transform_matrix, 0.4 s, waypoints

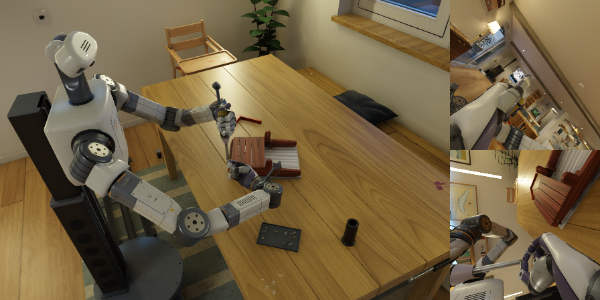R 486 -92 202, -79 50 35, 29 81 -51, 0, tips 18 39 106, 19 51 108, 6 45 62, -10 43 56, -22 42 51. L 446 -130 409, -71 -67 20, -70 67 -23, 0, tips 66 -95 79, 22 -51 88, 5 -46 84, -11 -43 80, -29 -47 76. Base. Camera 323 -1036 1037, 13 77 -63, 97 -23 -7
right matrix: 0.537 0.288 -0.793 0.486 0.305 0.810 0.501 -0.092 0.786 -0.511 0.347 0.202; gripper: 0.000; thumb: 0.018 0.039 0.106; index: 0.019 0.051 0.108; middle: 0.006 0.045 0.062; ring: -0.010 0.043 0.056; little: -0.022 0.042 0.051
left matrix: -0.020 -0.703 -0.711 0.446 0.309 0.672 -0.673 -0.130 0.951 -0.233 0.203 0.409; gripper: 0.000; thumb: 0.066 -0.095 0.079; index: 0.022 -0.051 0.088; middle: 0.005 -0.046 0.084; ring: -0.011 -0.043 0.080; little: -0.029 -0.047 0.076
base: 0.000 0.000 0.000

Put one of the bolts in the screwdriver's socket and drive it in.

right matrix: 0.534 0.302 -0.790 0.485 0.295 0.809 0.508 -0.093 0.792 -0.504 0.343 0.205; thumb: 0.020 0.052 0.100; index: 0.022 0.037 0.097; middle: 0.006 0.045 0.063; ring: -0.010 0.042 0.056; little: -0.021 0.041 0.051
left matrix: -0.020 -0.706 -0.708 0.445 0.307 0.670 -0.676 -0.130 0.952 -0.231 0.203 0.411; thumb: 0.065 -0.095 0.080; index: 0.022 -0.050 0.085; middle: 0.005 -0.046 0.079; ring: -0.012 -0.043 0.076; little: -0.029 -0.047 0.075
base: 0.000 -0.001 0.000
